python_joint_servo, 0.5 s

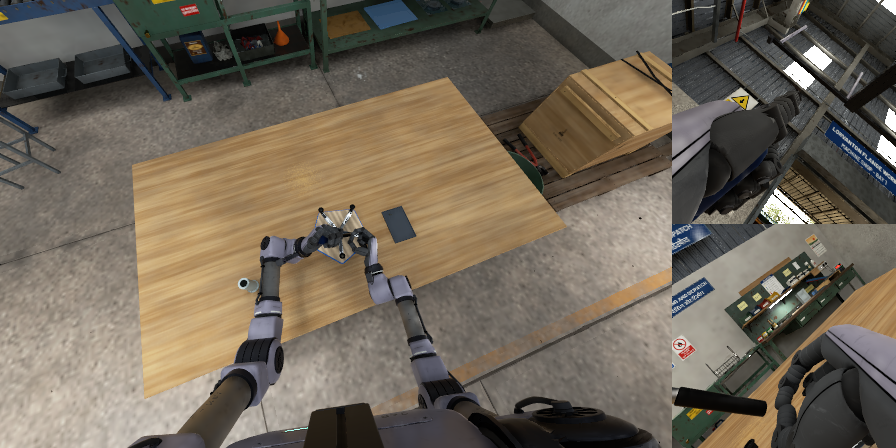R joints -13 0 81 155 -23 -79, 468 -91 122, 69 71 -14, 72 -67 16, 0, tips 15 42 108, 21 50 109, 5 45 63, -12 43 56, -28 40 51. L joints 10 -7 70 123 -98 -31, 366 -38 307, -61 -72 33, -70 30 -65, 0, tips 66 -94 79, 21 -40 73, 5 -39 72, -11 -36 70, -28 -44 73. Torso joints 563. Base. Camera 215 -7 890, 36 -4 -93, -12 -99 0
right.servo_j([-0.228, -0.008, 1.422, 2.703, -0.399, -1.385])
right.gripper.move(0.000)
right.move_thumb(0.015, 0.042, 0.108)
right.move_index(0.021, 0.050, 0.109)
right.move_middle(0.005, 0.045, 0.063)
right.move_ring(-0.012, 0.043, 0.056)
right.move_little(-0.028, 0.040, 0.051)
left.servo_j([0.175, -0.126, 1.217, 2.144, -1.718, -0.539])
left.gripper.move(0.000)
left.move_thumb(0.066, -0.094, 0.079)
left.move_index(0.021, -0.040, 0.073)
left.move_middle(0.005, -0.039, 0.072)
left.move_ring(-0.011, -0.036, 0.070)
left.move_little(-0.028, -0.044, 0.073)
torso.move(0.563)
base.move(0.000, 0.000, 0.000)

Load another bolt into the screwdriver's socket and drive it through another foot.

right.servo_j([-0.235, -0.012, 1.433, 2.700, -0.402, -1.388])
right.move_thumb(0.016, 0.047, 0.105)
right.move_index(0.020, 0.045, 0.106)
left.servo_j([0.176, -0.126, 1.219, 2.142, -1.719, -0.541])
left.move_thumb(0.064, -0.095, 0.079)
left.move_index(0.021, -0.042, 0.070)
left.move_middle(0.005, -0.041, 0.067)
left.move_ring(-0.011, -0.038, 0.066)
left.move_little(-0.028, -0.044, 0.071)
